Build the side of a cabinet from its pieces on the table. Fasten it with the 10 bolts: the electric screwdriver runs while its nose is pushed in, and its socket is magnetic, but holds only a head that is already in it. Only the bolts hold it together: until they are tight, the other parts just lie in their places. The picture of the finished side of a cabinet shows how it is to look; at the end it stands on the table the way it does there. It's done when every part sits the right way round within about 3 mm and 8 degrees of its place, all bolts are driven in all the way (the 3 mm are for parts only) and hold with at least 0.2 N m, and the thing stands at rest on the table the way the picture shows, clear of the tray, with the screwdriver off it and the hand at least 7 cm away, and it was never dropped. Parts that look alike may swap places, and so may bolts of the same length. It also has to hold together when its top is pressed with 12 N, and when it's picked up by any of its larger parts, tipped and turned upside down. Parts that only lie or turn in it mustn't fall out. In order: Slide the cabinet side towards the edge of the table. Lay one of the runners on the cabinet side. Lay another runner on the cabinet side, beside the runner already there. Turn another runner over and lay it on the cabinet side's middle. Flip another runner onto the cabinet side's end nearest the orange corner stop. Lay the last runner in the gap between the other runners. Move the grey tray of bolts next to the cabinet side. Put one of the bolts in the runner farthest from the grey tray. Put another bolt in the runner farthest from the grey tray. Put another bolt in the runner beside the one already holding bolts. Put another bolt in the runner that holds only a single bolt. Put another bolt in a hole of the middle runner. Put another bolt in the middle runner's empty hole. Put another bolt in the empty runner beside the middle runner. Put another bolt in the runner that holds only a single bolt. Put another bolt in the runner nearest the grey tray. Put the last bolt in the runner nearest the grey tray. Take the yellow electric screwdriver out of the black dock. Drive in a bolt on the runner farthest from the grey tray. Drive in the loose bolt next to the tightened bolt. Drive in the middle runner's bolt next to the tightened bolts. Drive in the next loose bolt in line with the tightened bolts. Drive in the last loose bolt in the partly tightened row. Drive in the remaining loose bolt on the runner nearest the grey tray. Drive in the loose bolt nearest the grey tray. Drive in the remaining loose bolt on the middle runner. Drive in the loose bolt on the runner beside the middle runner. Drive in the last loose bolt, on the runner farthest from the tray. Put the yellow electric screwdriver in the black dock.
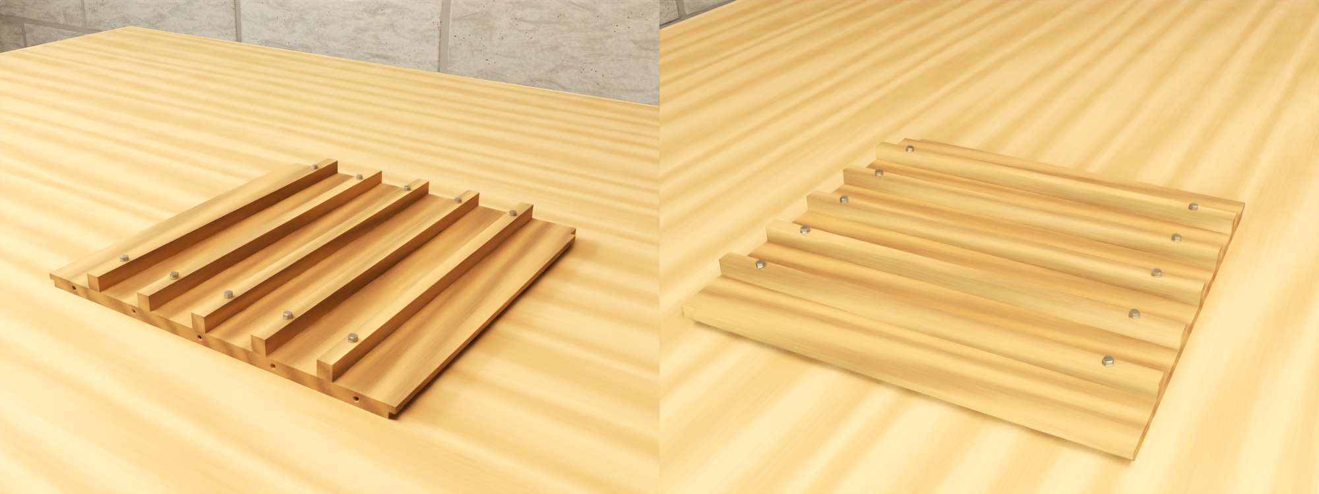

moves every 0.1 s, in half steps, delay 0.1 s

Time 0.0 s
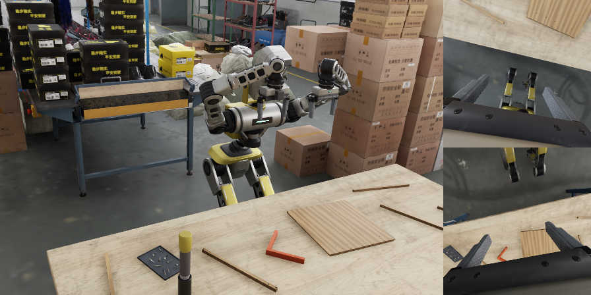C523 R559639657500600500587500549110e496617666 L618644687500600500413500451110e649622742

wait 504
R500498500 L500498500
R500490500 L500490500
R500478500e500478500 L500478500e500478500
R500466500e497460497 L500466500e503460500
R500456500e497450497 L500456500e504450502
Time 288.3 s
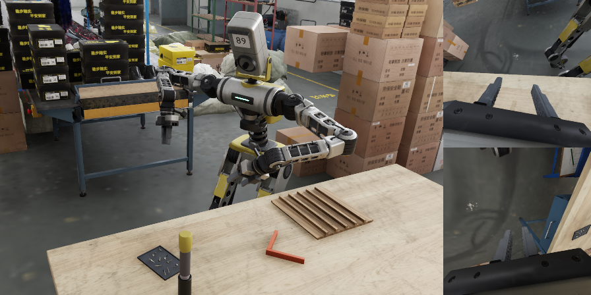C523 R441687691497592461566472430020e434629785 L512687602446570546584541537060e605642595

R502500496 L504500499500498500500 B548497431
R500500492500498500500 L509500497 B544497438
R499500487500496500500 L516500496500496500500 B538498446
R499500482500494500500 L521498493499494501500 B532499454
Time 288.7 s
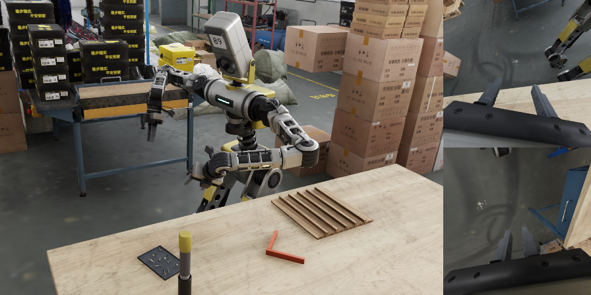C523 R426687696491592462552472419020e435630789 L480687596455570555589540521060e576641576

R500498477500492500500 L526498489499492501500 B525499464
R499500473500492500500 L529500486500490500500 B517499475
R501500469500492500500 L533500485500490500500 B509500487
R501498466500490503500 L534498484501490501500
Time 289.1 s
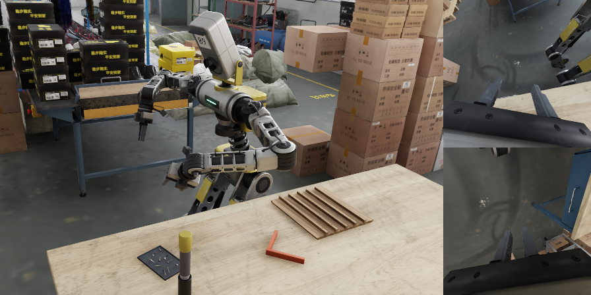C523 R416687697489592463547472416020e432637789 L464687593458570557590541516060e559639567

R499498467500490503500 L531500484501492501500
R500500477500494500500 L521500491500494500500
R499500490 L510500496
R500500497
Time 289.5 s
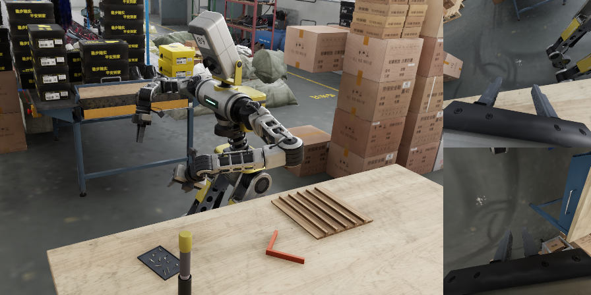C523 R416687690490592462552472419020e427645782 L470687590454570555589541521060e565636568

L501500499
hold
L500500500
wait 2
L500500500
hold
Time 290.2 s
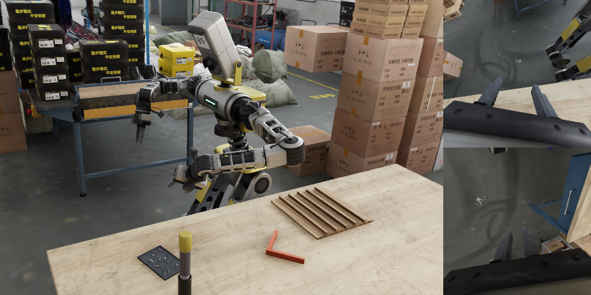C523 R416687690490592462552472419020e427645782 L470687590454570555589541522060e566636568

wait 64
L500500500500500500505
L499502490497496497500
L498504474496492493512
L493506449490486484500
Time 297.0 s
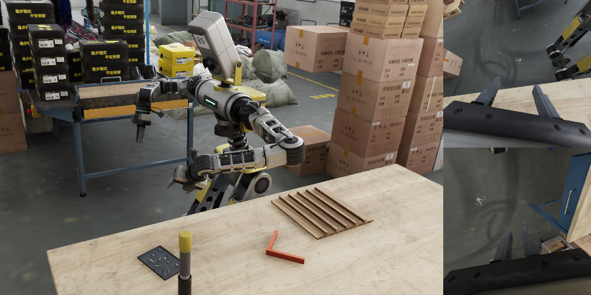C523 R416687690490592462552472419020e427645782 L470688588454571553589540523076e566636568

L489510422486478474514
L485516406482470470500
L485524401481468468513
L487530396481466466500
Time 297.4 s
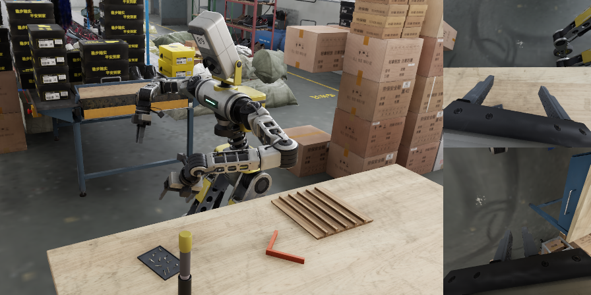C523 R416687690490592462552472419020e427645782 L467691571461584537590526536103e560637566

L488534395480466464506
L488538395478466466500
L491542395478466466500e421506493
L492548402481468466500
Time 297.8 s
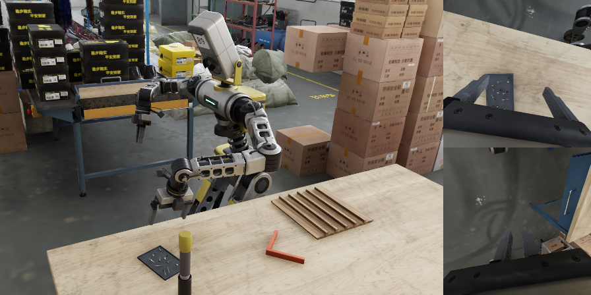C523 R416687690490592462552472419020e427645782 L465699545482597514581507558110e542641563

L495550414481470468500
L496552435485478476500
L495552455488486484500
L496544476493492493500
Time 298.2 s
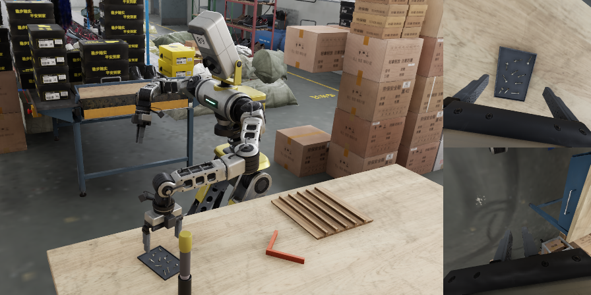C523 R416687690490592462552472419020e427645782 L463709531498600503571500570110e529643564

L499530490497498497500
L500516497
hold
hold
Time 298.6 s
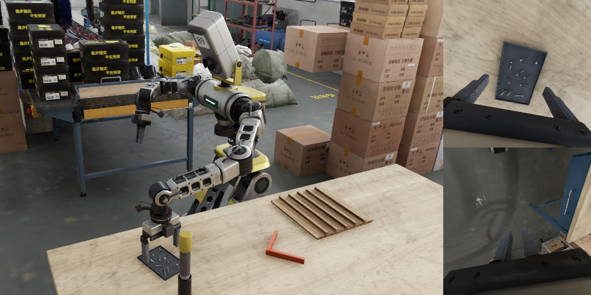C523 R416687690490592462552472419020e427645782 L463715529500600501570500571110e524646566

hold
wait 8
L499504501
L500516503
L501530504
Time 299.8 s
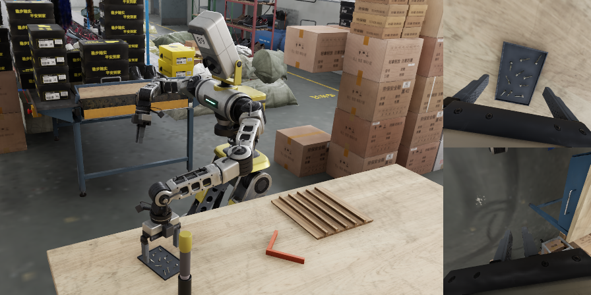C523 R416687690490592462552472419020e427645782 L463715529500600500570500571110e524646566

L503540500
L503540497
L501530499
L501516501
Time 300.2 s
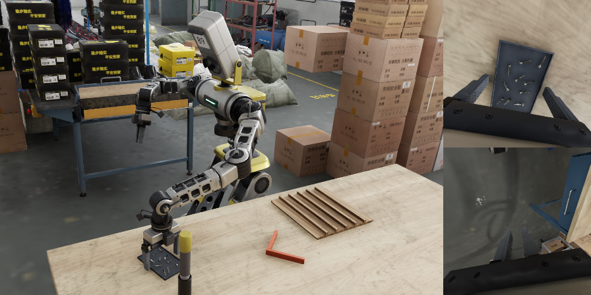C523 R416687690490592462552472419020e427645782 L464724529500600501570500571110e522650567

hold
hold
L501502499500500500460
L501502499500500500460
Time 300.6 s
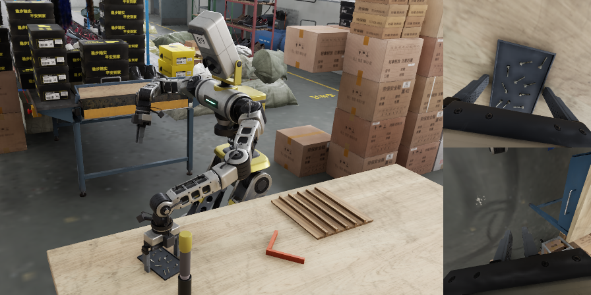C523 R416687690490592462552472419020e427645782 L464724529500600500570500571107e522650567

L500502500500500500460
L500502500500500500490
L500502500500500500490
L500502500500500500490
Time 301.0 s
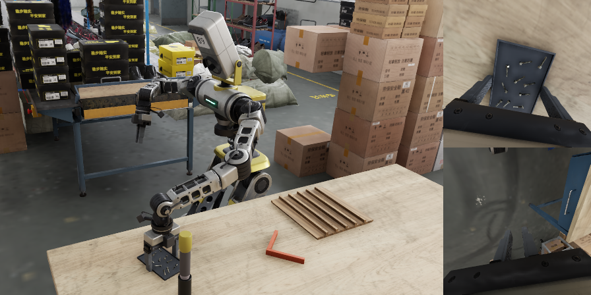C523 R416687690490592462552472419020e427645782 L464724529500600500570500571096e522650567

hold
hold
hold
hold
hold
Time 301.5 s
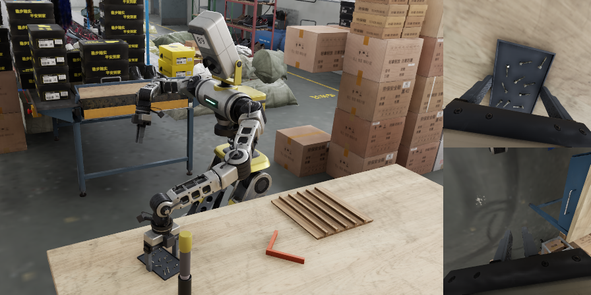C523 R416687690490592462552472419020e427645782 L464724529500600500570500571096e522650567

hold
hold
hold
hold
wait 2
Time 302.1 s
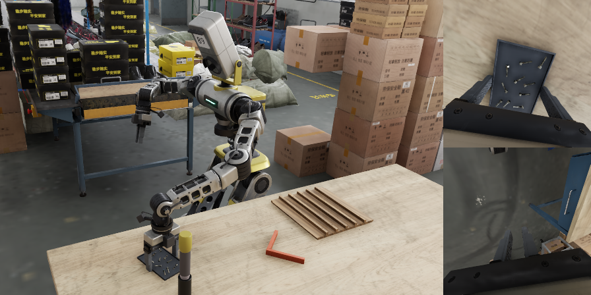C523 R416687690490592462552472419020e427645782 L464724529500600500570500571096e522650567

hold
hold
hold
hold
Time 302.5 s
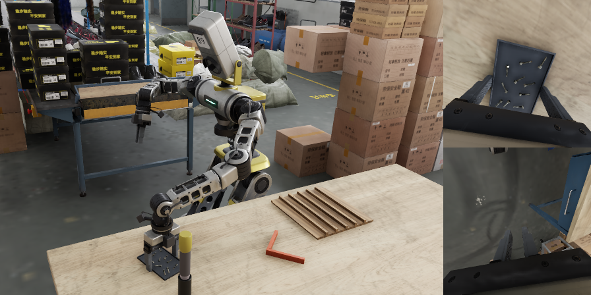C523 R416687690490592462552472419020e427645782 L464724529500600500570500571096e522650567

hold
hold
hold
hold
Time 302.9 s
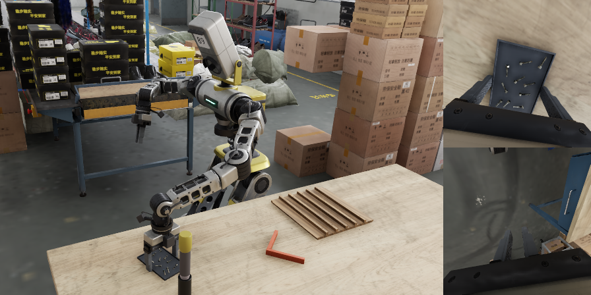C523 R416687690490592462552472419020e427645782 L464724529500600500570500571096e522650567

hold
hold
hold
hold
hold
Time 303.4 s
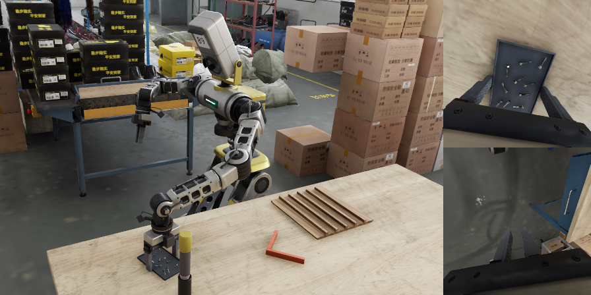C523 R416687690490592462552472419020e427645782 L464724529500600500570500571096e522650567

hold
hold
hold
hold
hold
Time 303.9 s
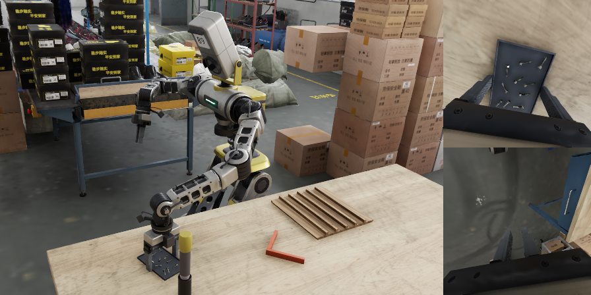C523 R416687690490592462552472419020e427645782 L464724529500600500570500571096e522650567

L500500500
L500496500
L500488500
L501472501
L501454501500500500500
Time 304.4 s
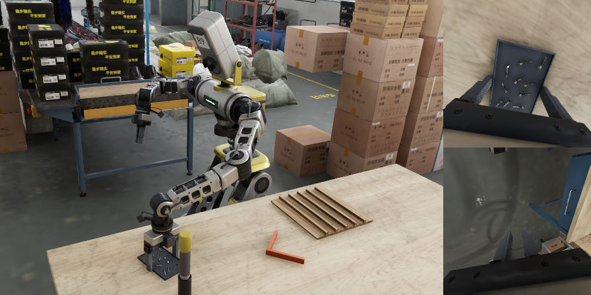C523 R416687690490592462552472419020e427645782 L464724530500600501570500571096e523650567

L501440507500506500500
L502442517500516500500e526472489
L506452530499528501500
L509460541500536500500
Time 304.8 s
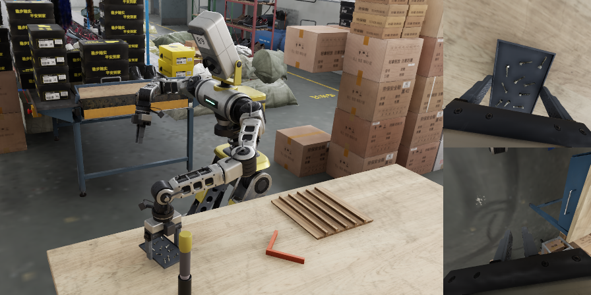C523 R416687690490592462552472419020e427645782 L465714532500600500576500565096e527646565

L512464547500542500500
L513468548501544501500
L516472551501544501500
L516472554500544500500
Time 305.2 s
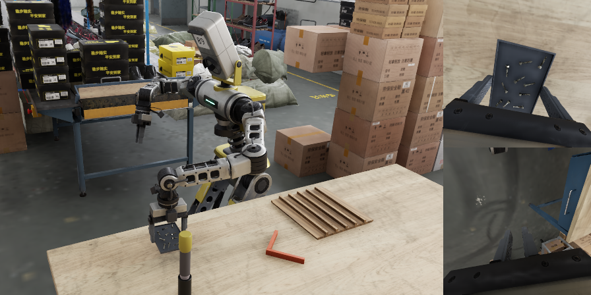C523 R416687690490592462552472419020e427645782 L468707542500600500593500537096e535642564

L513474557500546500500e526484498
L512474558500546500500
L512476555501544499500
L510478554501544499500
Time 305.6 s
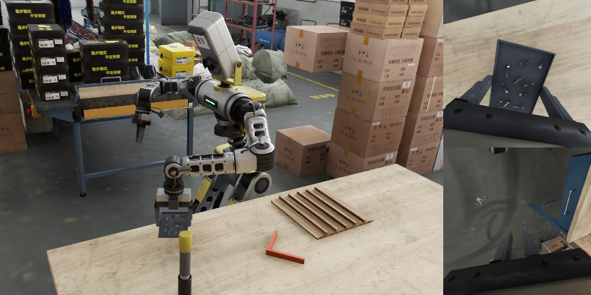C523 R416687690490592462552472419020e427645782 L471703555500600500600500503096e542640563

L512482553500544500500
L513484554500544500500
L516488554500544500500
L514492555500544500500
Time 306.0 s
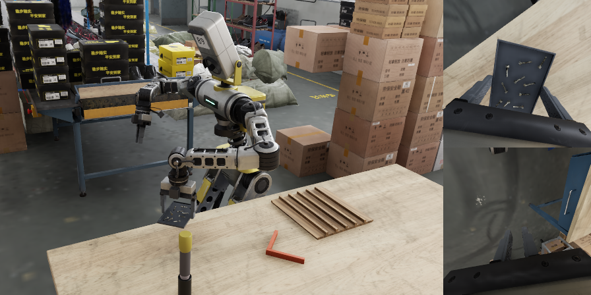C523 R416687690490592462552472419020e427645782 L473700567500600500595500469096e545639563

L514494553500542500500
L513494548501538499500
L511494537501528499500
L507494524500516500500
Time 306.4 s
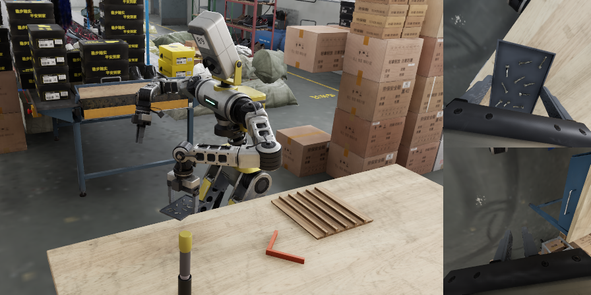C523 R416687690490592462552472419020e427645782 L477700578501600500580500440096e547639564

L504494510501506501500
hold
L500494500500500500500
hold
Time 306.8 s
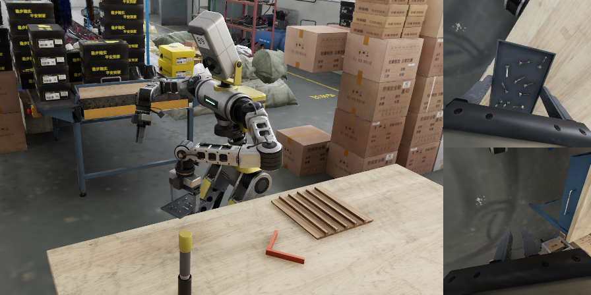C523 R416687690490592462552472419020e427645782 L477700579500600501578501438096e548639564

hold
hold
B499500502
R500500497 L504494499 B495500508
R502500487500496500500 L514494495500496500500 B489500518
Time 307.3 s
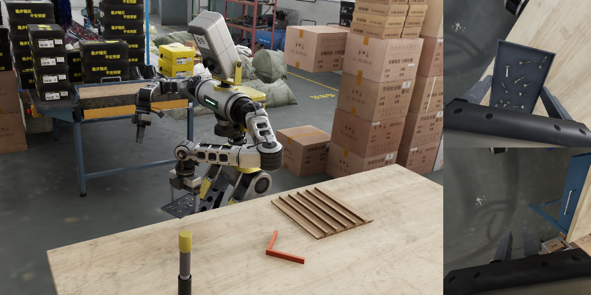C523 R416687689491592462552472419020e427645782 L478700579500600501579500438096e548639564

R503498477500492500500 L528494492500492500500 B482500529
R505498470500492500500 L536494491500492500500 B475499539
R506498469500492500500 L537494492500492500500 B469498548
R506498472499492501500 L535492494500492500500 B465498556
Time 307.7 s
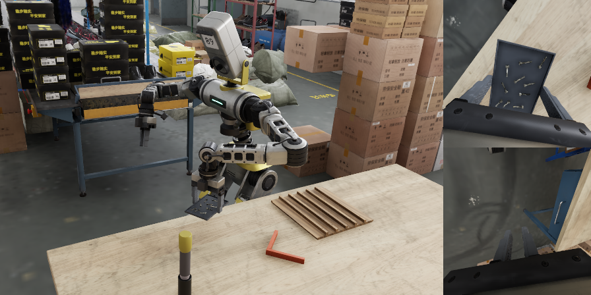C523 R425687679497592462564472428020e423649773 L502700579500600501587500451096e569638572

R506500472499492501500 L534492495500492500500 B461498563
R509500475500494500500 L531494495500494500500 B457498568
R510500479500494500500 L527494499500494500500 B454497573
R507498485 L521494502 B452496576
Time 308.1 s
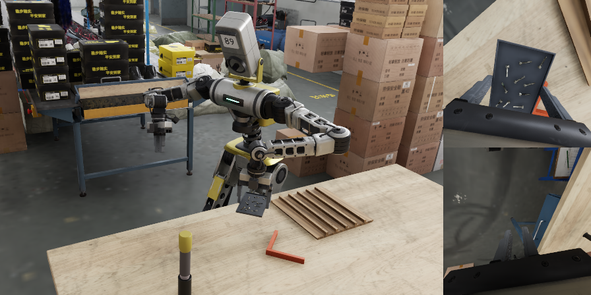C523 R446687665506592462580472446020e422653756 L546700589500600501597500474096e611636597

R506498489500496500500 L516494502499496499500 B451496578
R504500493 L511494503 B452496578
L506494503500498500500 B453497577
R497500503 L497494500 B454497574
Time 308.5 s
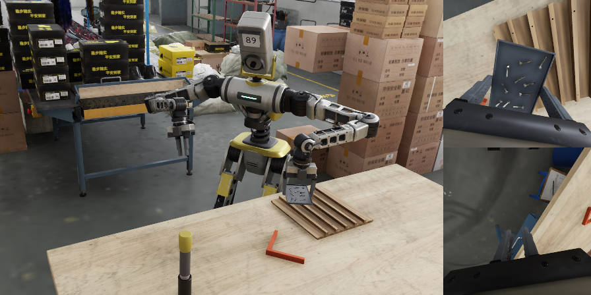C523 R473687660516592465591472469020e426655740 L590700613500600501600500500096e650635638

R496500507 L493494498500502500500 B456497570
R491500508500502500500 L486492497500504500500 B460497564
R486500511499504499500 L482492493500504500500 B465498557
R483500514499506499500 L476494487500506500500 B470499549
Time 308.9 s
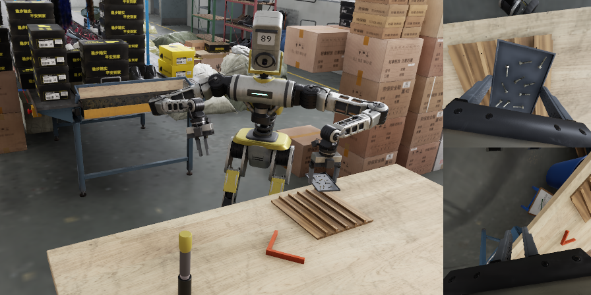C523 R494687663523592469595473488020e433655732 L617700640499600501598500520096e673635678

R480500517500506500500 L475494485499506499500 B475499540
R477500516500508500500 L471494484499506499500 B481499531
R473502518500508500500 L466494482500508500500e482502467 B488500520
R473502518500508500500 L465494481500510500500 B494500510
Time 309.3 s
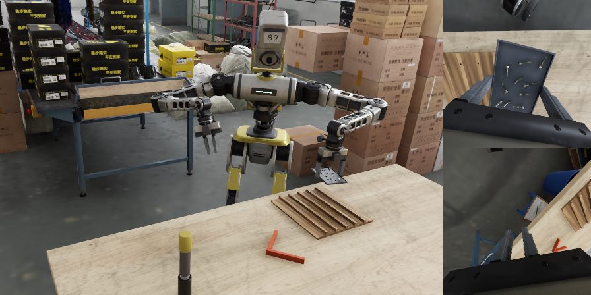C523 R500687670525592470596472494020e435652733 L626700653500600500596500526096e680637699

R474500516500508500500 L468494481500508500500 B501500506
R483500511500506500500 L482494490500504500500 B507500513
R501500499500500500500 L503494500500500500500 B513501526
R520500486500494500500 L524496513500494500500 B518501539
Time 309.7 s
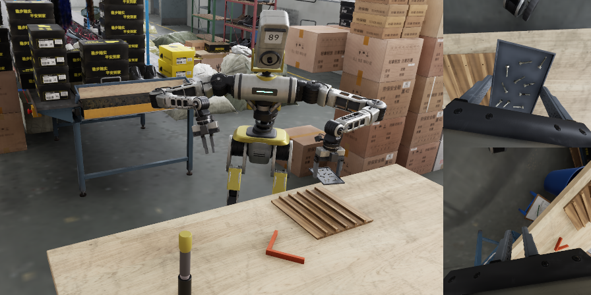C523 R499687669524592469596472493020e433647736 L624700651500600500597500525096e679638696

R527500479500490500500 L532496522500490500500 B523501550
R527500482500490500500 L529496525500490500500 B528501559
R524500485500492500500 L525496526501492501500 B532502566
R523500489500492500500 L522496523501492501500 B534503571
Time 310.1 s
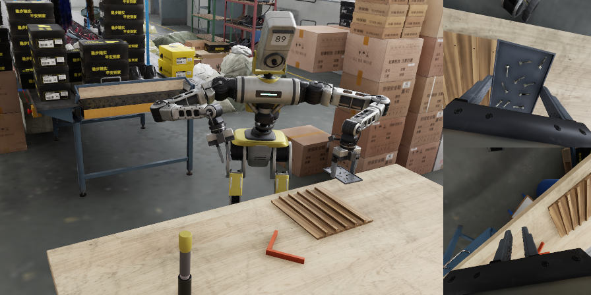C523 R519687646531592476595472514020e440652701 L644700657500600500589500546096e688636711

R520500492500494500500 L517494517500494500500 B535503574
R513500496500496500500 L510494513 B535502575
R507500499 L504494507500498500500 B535502574
R500500500 L500494503 B534502571
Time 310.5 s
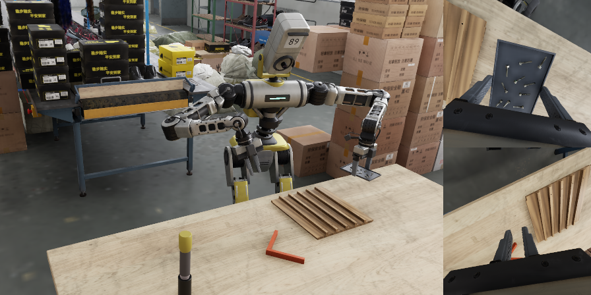C523 R548687623536592485588472539020e458654656 L666700667499600500574500568096e694635731

R496498501 L497494497 B531502566
R489498503500504500500 L495494489500504500500 B528502558
R480498502500506500500 L492492480500506500500 B523501549
R473500501500506500500 L489492471500508500500 B518501538
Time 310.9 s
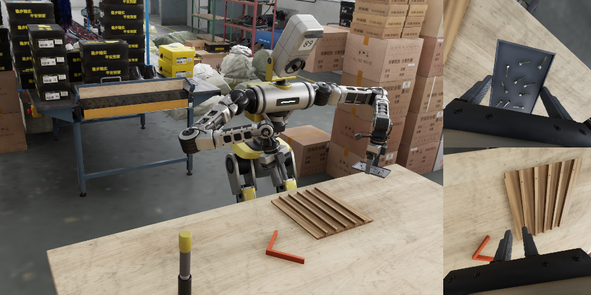C523 R572687609538592491580472554020e479654624 L680700674499600500560500580096e696635743

R469500502500508500500 L487492469499508499500 B512500526
R465500501500510500500 L487494463499510499500 B507500514
R462500501499510499500 L485494461500510500500
R466500499499510499500 L485492464500510500500
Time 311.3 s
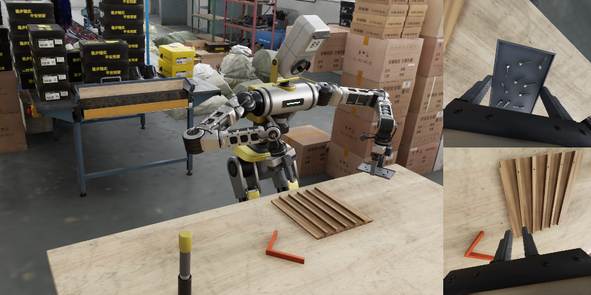C523 R573687605538592491580472554020e481648616 L682700669499600500561500579096e698638739

R476498501500506500500 L489492474
R486498500500504500500 L495494486500502500500
L499496496500502500500
hold
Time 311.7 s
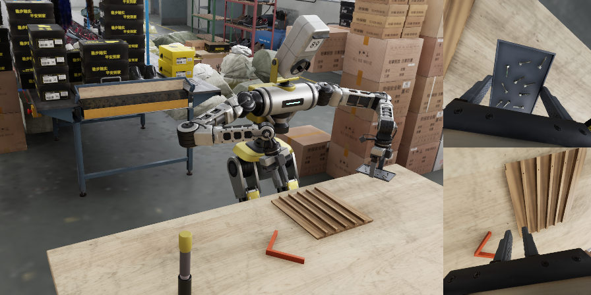C523 R569687605538592489582473551020e478645619 L681700665499600500563500577096e698639735

hold
hold
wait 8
L502498496
L506506489
